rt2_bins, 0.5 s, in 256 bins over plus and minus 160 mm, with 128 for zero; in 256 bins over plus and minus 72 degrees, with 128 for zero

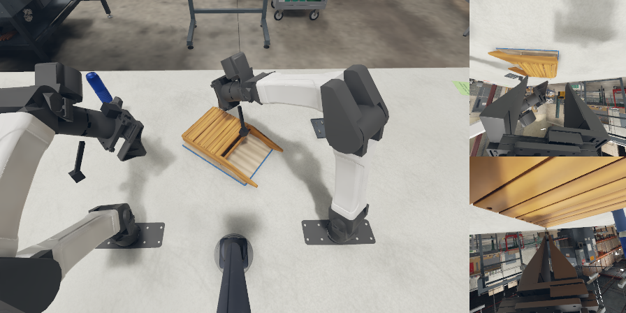R 478 37 855, 61 50 -61, -62 78 2, 6. L 247 256 940, 45 -48 -75, 76 65 3, 70. Camera -90 -1 1392, 55 -1 -84, -2 -100 0

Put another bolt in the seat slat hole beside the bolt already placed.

0 130 125 122 124 127 129 255 128 128 128 128 128 128 17
